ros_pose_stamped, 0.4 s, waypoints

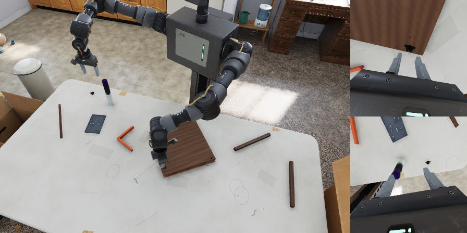R 496 -473 280, 0 1 -100, 37 -93 -1, 76. L 634 178 88, 0 0 -100, 54 84 0, 36. Base. Camera 1070 586 1166, -52 -38 -76, -60 80 1
right_pose: {position: {x: 0.4960, y: -0.4734, z: 0.2797}, orientation: {x: -0.982, y: -0.188, z: 0.000, w: 0.005}}
right_gripper: {position: 0.0760}
left_pose: {position: {x: 0.6338, y: 0.1780, z: 0.0876}, orientation: {x: -0.281, y: -0.960, z: 0.000, w: 0.002}}
left_gripper: {position: 0.0360}
base: {forward: 0.0000, left: 0.0000, turn_left: 0.000}

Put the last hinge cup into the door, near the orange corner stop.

right_pose: {position: {x: 0.4887, y: -0.5380, z: 0.2144}, orientation: {x: -0.994, y: 0.112, z: 0.000, w: 0.002}}
left_pose: {position: {x: 0.6338, y: 0.1778, z: 0.0876}, orientation: {x: -0.281, y: -0.960, z: 0.000, w: 0.002}}
